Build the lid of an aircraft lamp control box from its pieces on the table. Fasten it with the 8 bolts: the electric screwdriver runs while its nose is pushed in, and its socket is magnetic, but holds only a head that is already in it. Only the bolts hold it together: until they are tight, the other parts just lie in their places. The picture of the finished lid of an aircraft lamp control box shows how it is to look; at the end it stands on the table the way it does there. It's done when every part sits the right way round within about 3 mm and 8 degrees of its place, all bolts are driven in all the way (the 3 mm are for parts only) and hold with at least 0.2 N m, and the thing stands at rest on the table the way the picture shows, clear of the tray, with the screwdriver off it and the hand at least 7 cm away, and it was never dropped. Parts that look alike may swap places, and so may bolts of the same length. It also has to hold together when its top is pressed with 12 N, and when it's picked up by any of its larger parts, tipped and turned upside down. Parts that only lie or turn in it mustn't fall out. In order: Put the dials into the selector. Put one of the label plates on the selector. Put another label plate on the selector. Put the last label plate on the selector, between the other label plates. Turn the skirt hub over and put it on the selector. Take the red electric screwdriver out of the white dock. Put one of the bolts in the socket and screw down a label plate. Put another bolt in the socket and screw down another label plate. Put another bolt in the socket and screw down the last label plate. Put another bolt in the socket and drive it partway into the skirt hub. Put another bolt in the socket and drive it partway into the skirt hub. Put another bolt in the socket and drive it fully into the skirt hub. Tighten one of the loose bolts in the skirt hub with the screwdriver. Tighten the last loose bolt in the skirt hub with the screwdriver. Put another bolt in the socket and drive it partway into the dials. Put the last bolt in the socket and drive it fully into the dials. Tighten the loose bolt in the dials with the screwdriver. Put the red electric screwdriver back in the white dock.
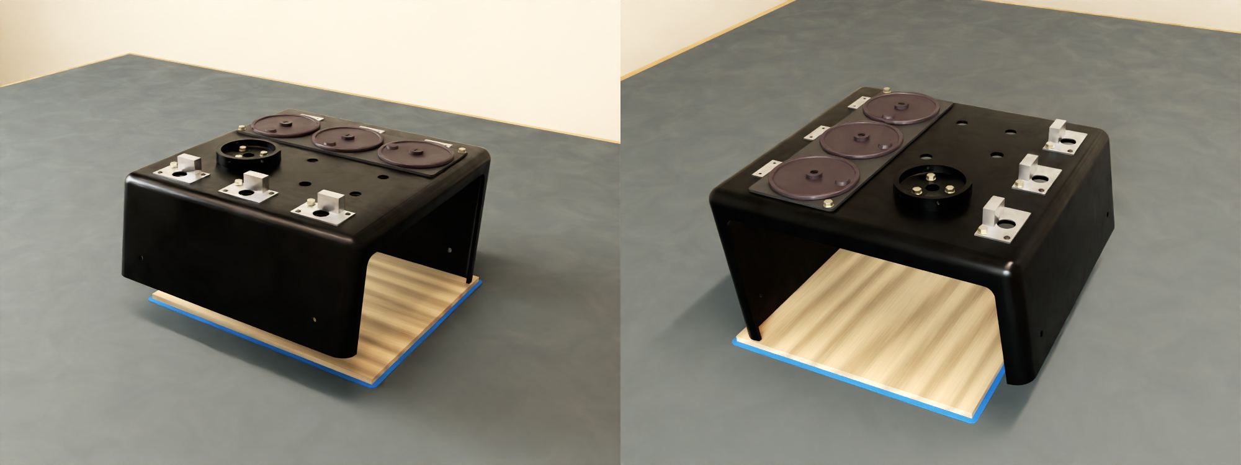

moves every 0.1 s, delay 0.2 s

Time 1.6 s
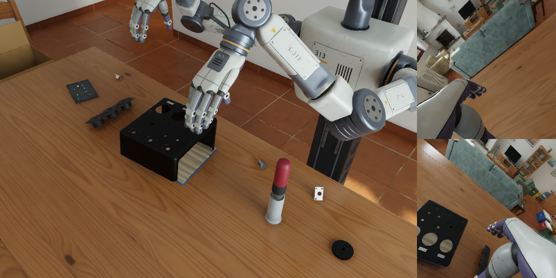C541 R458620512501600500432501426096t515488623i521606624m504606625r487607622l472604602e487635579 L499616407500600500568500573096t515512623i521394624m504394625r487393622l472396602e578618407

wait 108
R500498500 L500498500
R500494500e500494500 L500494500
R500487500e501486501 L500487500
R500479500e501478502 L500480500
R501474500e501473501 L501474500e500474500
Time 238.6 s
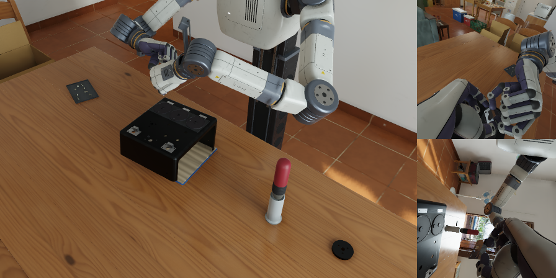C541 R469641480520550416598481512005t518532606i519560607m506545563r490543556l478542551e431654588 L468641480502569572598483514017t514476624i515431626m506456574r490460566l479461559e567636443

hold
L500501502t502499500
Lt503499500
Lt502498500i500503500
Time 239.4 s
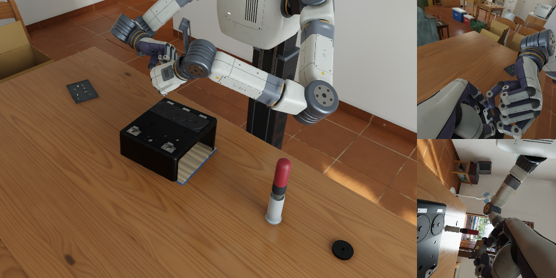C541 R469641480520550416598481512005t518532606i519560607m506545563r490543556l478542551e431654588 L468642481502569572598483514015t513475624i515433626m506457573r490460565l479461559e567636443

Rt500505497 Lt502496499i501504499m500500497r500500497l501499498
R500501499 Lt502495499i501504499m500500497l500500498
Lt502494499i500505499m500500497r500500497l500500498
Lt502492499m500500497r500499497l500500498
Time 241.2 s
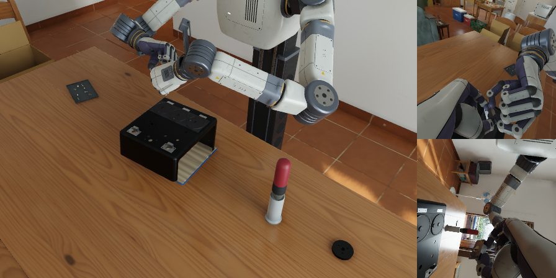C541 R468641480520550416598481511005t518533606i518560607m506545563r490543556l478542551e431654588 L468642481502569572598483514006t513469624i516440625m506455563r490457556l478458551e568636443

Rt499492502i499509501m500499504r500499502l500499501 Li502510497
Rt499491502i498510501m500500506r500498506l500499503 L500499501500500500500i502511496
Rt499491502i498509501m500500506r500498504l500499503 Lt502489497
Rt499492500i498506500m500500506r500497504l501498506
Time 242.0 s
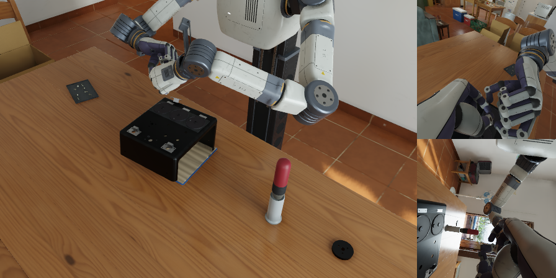C541 R468641480519550416598481511023t516520606i517572607m506544572r490539563l479539558e431654589 L468642481502569572598483514000t516459622i517447622m506455563r490457556l478458551e568636443

Lt501496499i501504499
R500500499t500503500r500501501 Li501505499
Rt500503499r500501501
Rt500502500 Lt500495498
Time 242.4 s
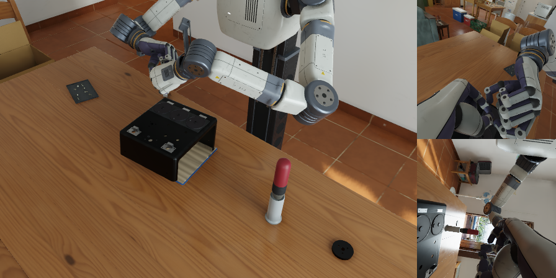C541 R468641480520550416598481511019t517523606i517569607m506543574r490539565l479539559e431654588 L468642481502569572598483514000t516459622i517448623m506455563r490457556l478458551e567636443

Lt500494498i500505498
hold
Rt500501500 Li501505498
hold
hold
hold
hold
hold
hold
hold
hold
hold
hold
hold
Rt501501500
hold
hold
hold
hold
hold
Rt499500500
hold
hold
hold
hold
Rt499500501
hold
hold
hold
hold
hold
hold
Rt500501499
hold
hold
hold
hold
hold
hold
hold
hold
hold
hold
Lt501493498
hold
Rt499501500
hold
hold
hold
hold
hold
hold
hold
hold
hold
Rt500501500
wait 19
Rt500501499
hold
hold
hold
Rt499500500
hold
hold
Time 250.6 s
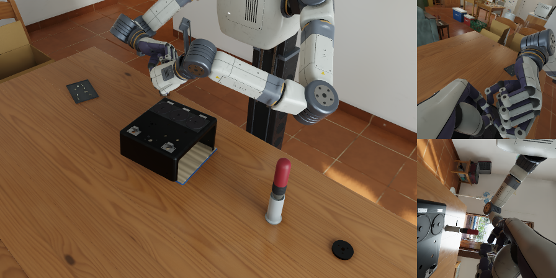C541 R468641480520550416598481511017t517524606i517569607m506543574r490540566l479539559e431654588 L468642481502569572598483514000t516460623i517449623m506455563r490457556l478458551e568636443

hold
Rt500500501
hold
hold
hold
hold
Rt499500500
hold
hold
hold
hold
hold
hold
Rt500500501
hold
hold
hold
hold
hold
hold
hold
Rt500500499
hold
hold
Rt499501500
hold
hold
hold
hold
hold
Rt500501500
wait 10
Rt500502499
hold
hold
Rt499500500i500501500
R500499501t499497500i500503500 L500500499
R500498503 L500499498
R498497506t500497500 L500496496
R497495510 L499493493
R495490518 L500489489
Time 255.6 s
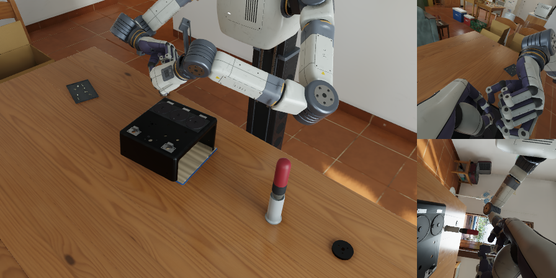C541 R468641481520550416598481512020t516522606i517572607m506543574r490540566l479539559e431654589 L469641480502569572598483514000t516459623i517449624m506455563r490457556l478458551e568636443

R494485526 L501485484
R494485526 L506483480
R496489520 L513485477
R498494511 L523489474
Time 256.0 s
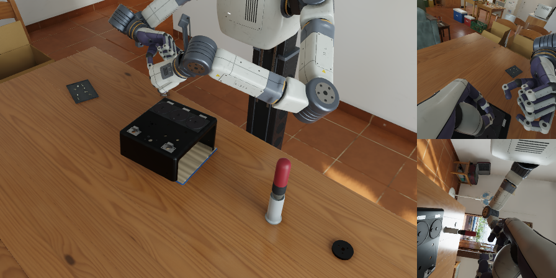C541 R466636489519550415598481511022t517521606i517572607m506543574r490540566l479539559e429652595 L469636475502569572598483514000t516459623i517449624m506455563r490457556l478458551e567634442

L533494472
L540498473
L544500474
L545501475
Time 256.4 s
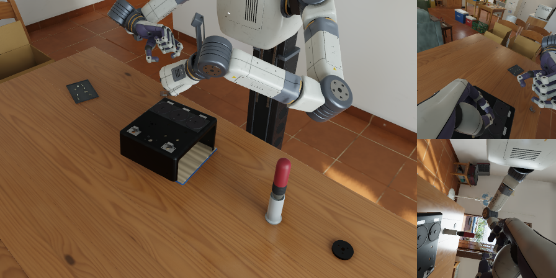C541 R465634493520550415598481511022t517521606i517572607m506543574r490540566l479539559e428651599 L479633465502569572597483514000t516459623i517449624m506455563r490457556l478458551e574631440

R500500500 L545501475
L545501476
L545501475
L545501475e538488506
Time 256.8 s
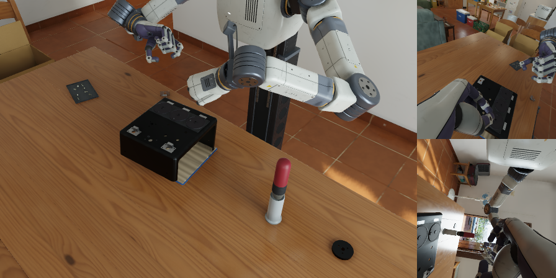C541 R465634493520550415598481512022t517521606i517572607m506543574r490540566l479539559e428651599 L498633454502569572598483514000t516459623i517449624m506455563r490457556l478458551e591630440

L544501474
L544501474
L545502474
L542502476
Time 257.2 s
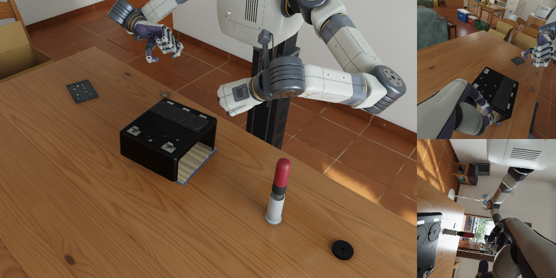C541 R465634493520550415598481512022t517521606i517572607m506543574r490540566l479539559e428651599 L516633444501569572598483514000t516459623i517449624m506455563r490457556l478458551e607626443

L537502479
L529501485
L520500490
L510500494
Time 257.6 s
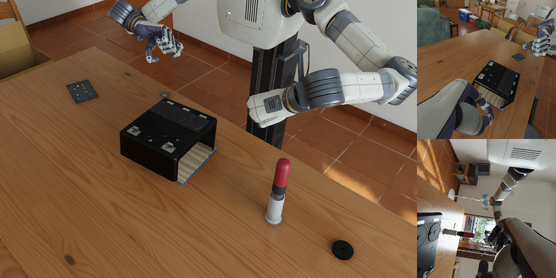C541 R466634493520550416598481512022t517521606i517572607m506543574r490540566l479539559e428651599 L532634435502569572598483514000t516459623i517449624m506455563r490457556l478458551e618621446

hold
hold
hold
hold
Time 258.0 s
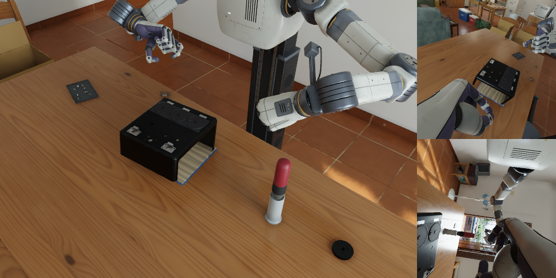C541 R465634493520550416598481511022t517521606i517572607m506543574r490540566l479539559e428651599 L536634433502569572598483514000t516459623i517449624m506455563r490457556l478458551e621619448

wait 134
B500498500
B500489500
L500500501 B499475500
B499461500
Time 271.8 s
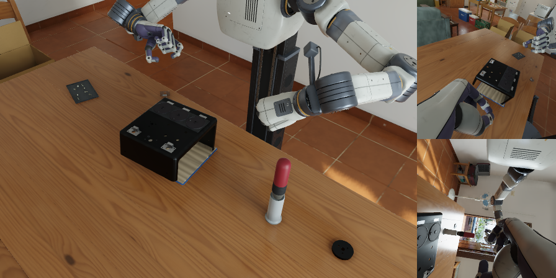C541 R465634493520550416598481511022t517521606i517572607m506543574r490540566l479539559e428651599 L536634433502569572598483514000t516459623i517449624m506455563r490457556l478458551e621620448

B500450500
B500443500
B500440501
B500441501
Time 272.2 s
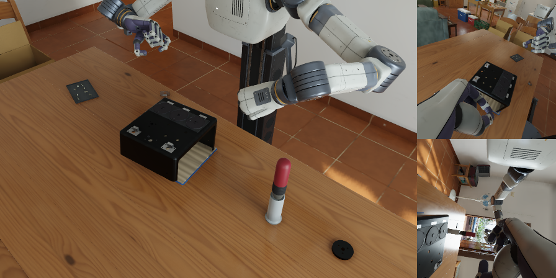C541 R452634505519550416598481511022t517521606i517572607m506543574r490540566l479539559e417651610 L523634445502569572598483514000t516459623i517449624m506455563r490457556l478458551e610619458

B500446500
B500454500
B500465500
B500479500
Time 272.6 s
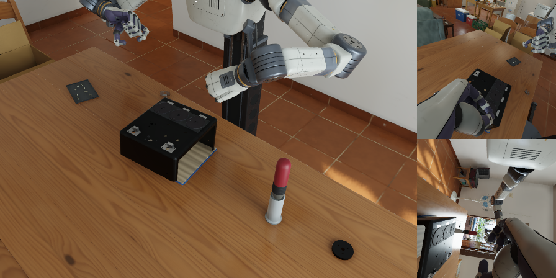C541 R434634522520550415597481512022t517521606i517572607m506543574r490540566l479539559e398651627 L505634462502569572597483514000t516459623i517449624m506455563r490457556l478458551e591619475

hold
hold
hold
hold
